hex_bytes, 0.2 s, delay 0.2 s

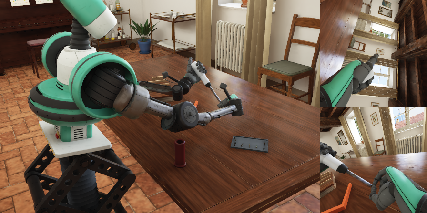R 264 624 1375, -49 54 68, 74 -16 66, 0, tips 17 41 105, 19 53 107, 7 45 63, -10 42 57, -22 42 51. L 191 422 1466, 66 -74 12, -18 -30 -94, 0, tips 69 -94 79, 21 -36 79, 5 -30 68, -11 -28 64, -27 -33 69. Base. Camera 706, -2 41 91, 100 4 0

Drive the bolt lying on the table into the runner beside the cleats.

80080080080C800807FF3800800800800800800800800800800800800800800800800800800800800800FFF800800800800800800800800800800800800800800800800800800
